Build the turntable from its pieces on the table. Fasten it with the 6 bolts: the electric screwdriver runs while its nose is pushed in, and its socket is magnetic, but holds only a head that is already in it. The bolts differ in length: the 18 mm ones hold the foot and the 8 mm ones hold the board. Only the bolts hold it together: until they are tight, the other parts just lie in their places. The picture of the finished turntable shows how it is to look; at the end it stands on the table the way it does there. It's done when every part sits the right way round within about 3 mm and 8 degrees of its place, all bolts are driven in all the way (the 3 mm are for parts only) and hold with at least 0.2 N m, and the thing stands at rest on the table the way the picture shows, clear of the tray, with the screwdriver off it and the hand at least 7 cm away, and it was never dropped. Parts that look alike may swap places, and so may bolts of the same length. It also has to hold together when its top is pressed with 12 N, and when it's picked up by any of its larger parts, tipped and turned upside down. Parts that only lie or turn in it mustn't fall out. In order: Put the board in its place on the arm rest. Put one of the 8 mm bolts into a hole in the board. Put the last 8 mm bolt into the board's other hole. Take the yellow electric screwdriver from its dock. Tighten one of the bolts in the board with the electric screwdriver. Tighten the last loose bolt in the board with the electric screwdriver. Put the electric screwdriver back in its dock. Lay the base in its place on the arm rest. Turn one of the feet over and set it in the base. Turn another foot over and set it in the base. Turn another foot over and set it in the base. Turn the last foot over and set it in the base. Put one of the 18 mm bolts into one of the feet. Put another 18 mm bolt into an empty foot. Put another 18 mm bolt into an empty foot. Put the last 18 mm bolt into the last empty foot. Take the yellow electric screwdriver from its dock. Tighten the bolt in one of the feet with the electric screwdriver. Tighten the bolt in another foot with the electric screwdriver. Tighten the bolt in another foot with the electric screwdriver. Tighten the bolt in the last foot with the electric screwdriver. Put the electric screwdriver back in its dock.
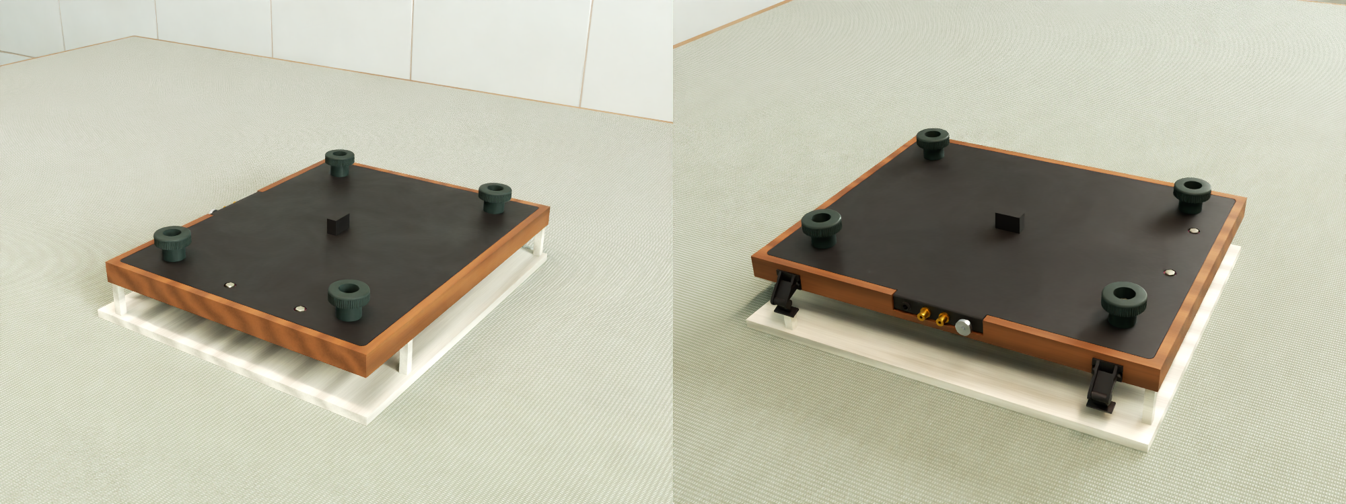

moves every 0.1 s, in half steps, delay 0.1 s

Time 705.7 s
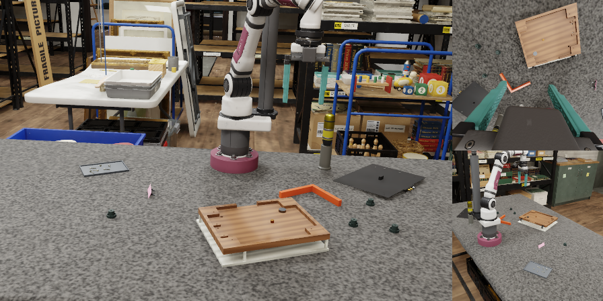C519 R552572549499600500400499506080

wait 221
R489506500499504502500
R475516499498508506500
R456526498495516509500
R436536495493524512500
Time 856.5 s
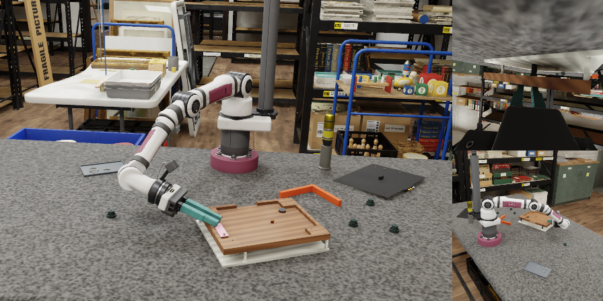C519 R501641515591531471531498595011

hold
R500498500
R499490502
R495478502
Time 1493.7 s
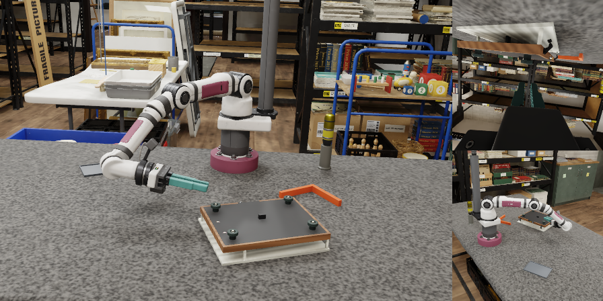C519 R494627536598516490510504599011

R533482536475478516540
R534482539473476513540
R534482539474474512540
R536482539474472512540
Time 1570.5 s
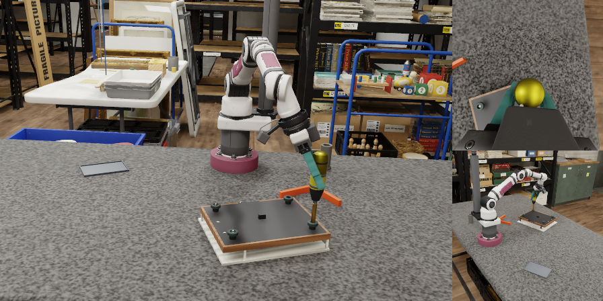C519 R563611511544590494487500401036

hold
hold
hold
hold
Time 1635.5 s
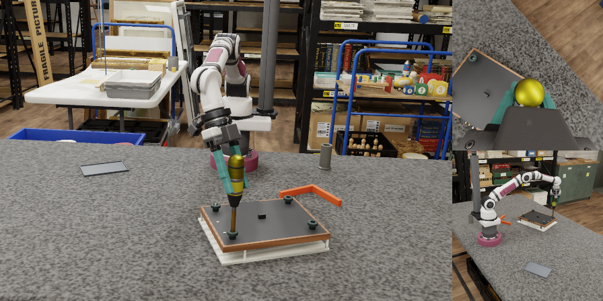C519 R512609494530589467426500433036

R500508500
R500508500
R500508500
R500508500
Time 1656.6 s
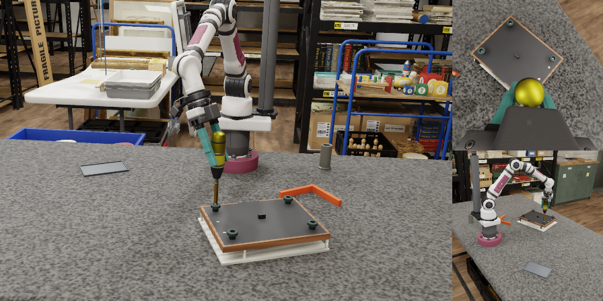C519 R502607530534590473438500421036

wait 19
R500500500
R500502500
R500502500
R500504500
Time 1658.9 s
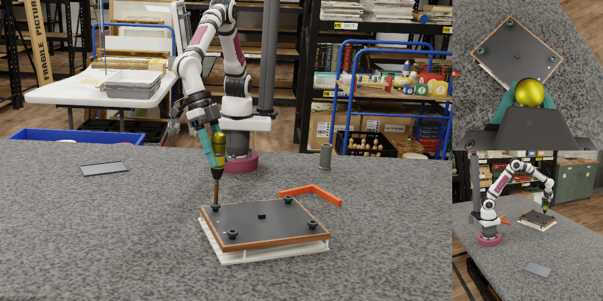C519 R502607529534590473438500421036

hold
R500502500
hold
hold
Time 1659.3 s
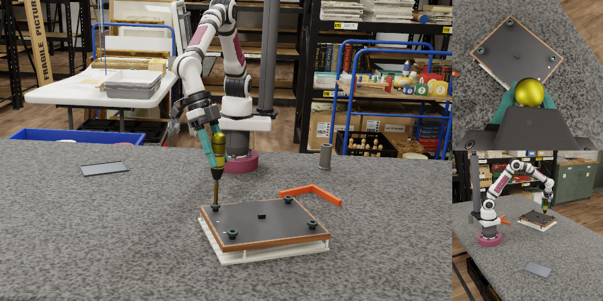C519 R502607529534590473438500421036

hold
hold
hold
hold
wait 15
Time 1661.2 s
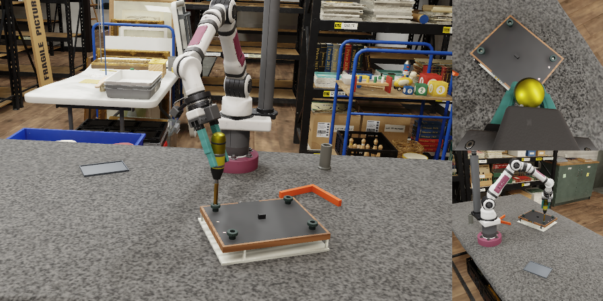C519 R502607529534590473438500421036

hold
hold
hold
hold
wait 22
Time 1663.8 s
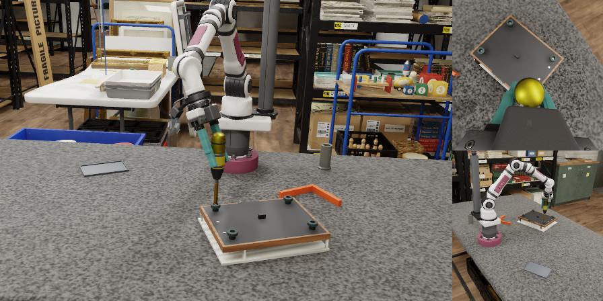C519 R502607529534590473438500421036

hold
hold
hold
hold
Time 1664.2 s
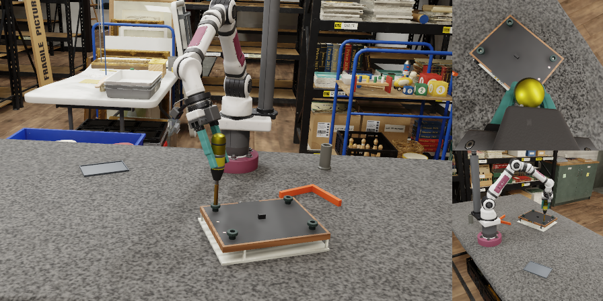C519 R502608529534590473438500421036

hold
R500500500
R500504500
R499506502
R499508502
hold
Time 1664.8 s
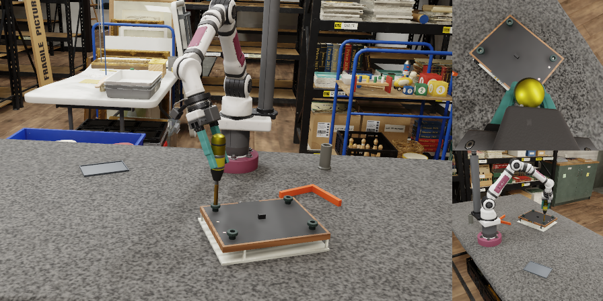C519 R502608529535590473438500421036

hold
hold
hold
hold
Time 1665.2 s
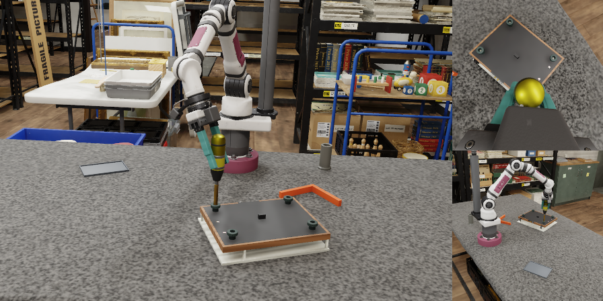C519 R502608529535590473438500421036

hold
R499502502
R499500502
R499500502
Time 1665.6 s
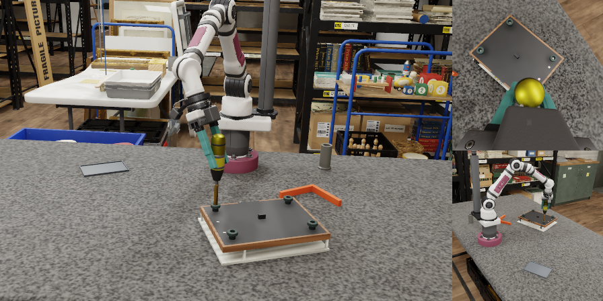C519 R502608529535590473439500421036

hold
hold
hold
hold
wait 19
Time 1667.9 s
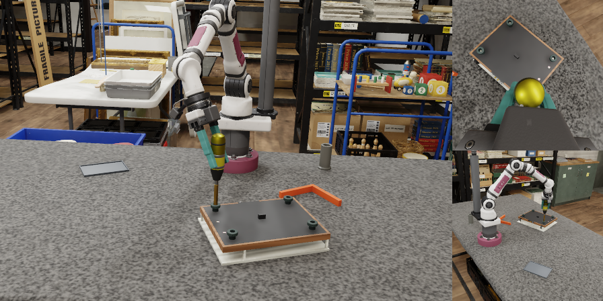C519 R502608530535590472438499421036

hold
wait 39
R500504500
R502506501
R500506500
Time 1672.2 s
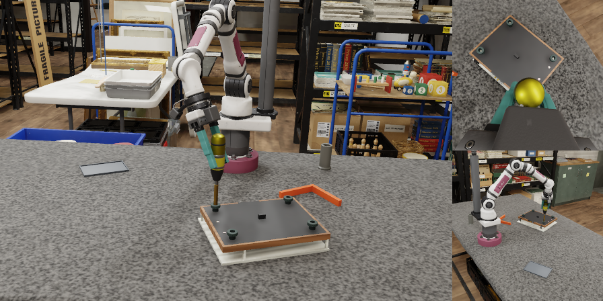C519 R502608529535590472438500421036

R500506500
R500508500
R500510500
hold
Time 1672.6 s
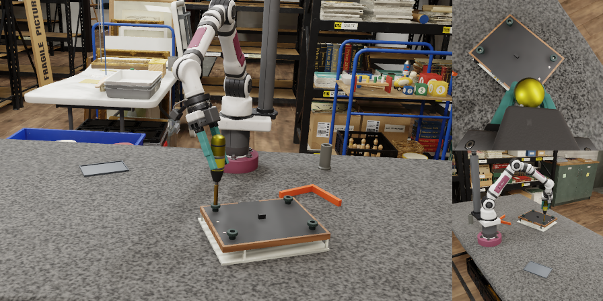C519 R502609529535590473438500421036

hold
hold
hold
hold
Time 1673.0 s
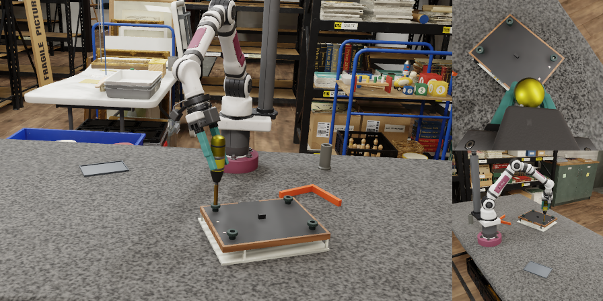C519 R502609529535590473438500421036

hold
hold
hold
hold
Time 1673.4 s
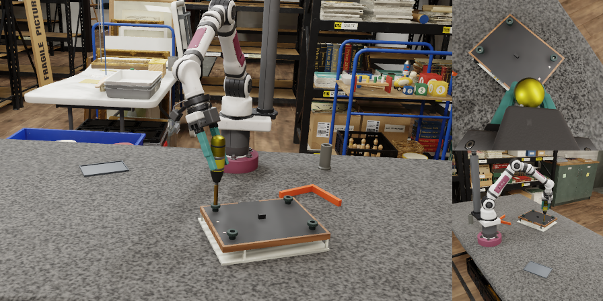C519 R502609529535590473438500421036

hold
hold
hold
hold
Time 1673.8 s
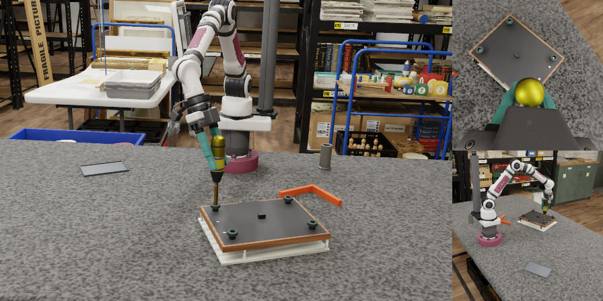C519 R502609529535590473438500421036

hold
hold
hold
hold
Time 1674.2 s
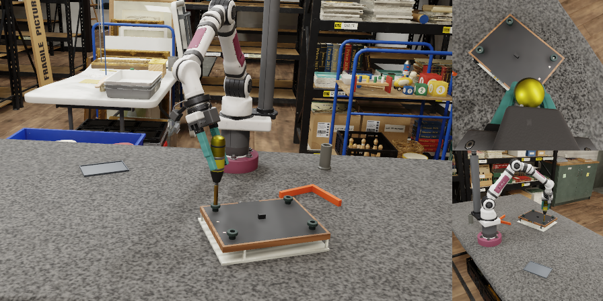C519 R502609529535590473438500421036

hold
hold
hold
hold
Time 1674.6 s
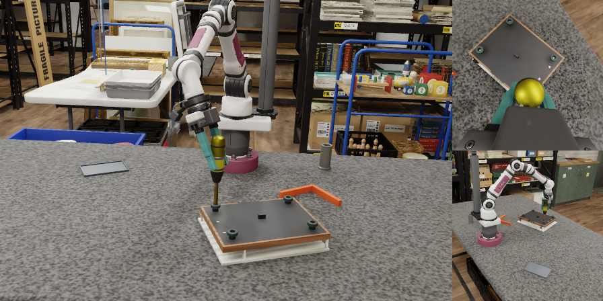C519 R502609529535590473438500421036

hold
hold
hold
hold
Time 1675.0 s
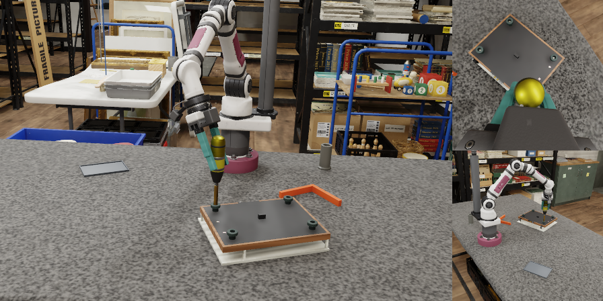C519 R502609529535590473439500421036

hold
R500506500
R500508500
hold
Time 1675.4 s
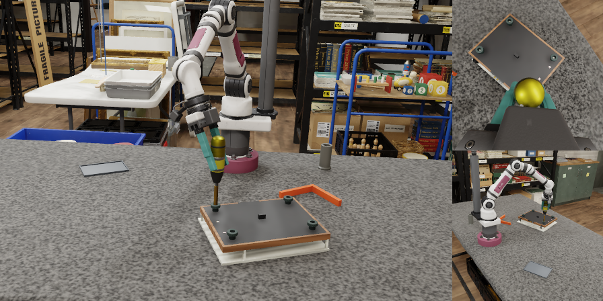C519 R502610529535590473439500421036

R501506498
hold
R500506500
hold
